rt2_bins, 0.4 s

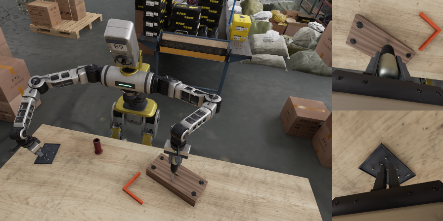R 442 -410 38, -20 8 -98, -33 -94 -1, 7. L 442 359 225, 0 0 -100, -7 -100 0, 36. Base. Camera 1074 384 1077, -75 -11 -65, -20 98 7

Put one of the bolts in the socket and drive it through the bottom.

0 128 128 128 128 128 128 235 128 128 131 128 128 128 196 128 128 128
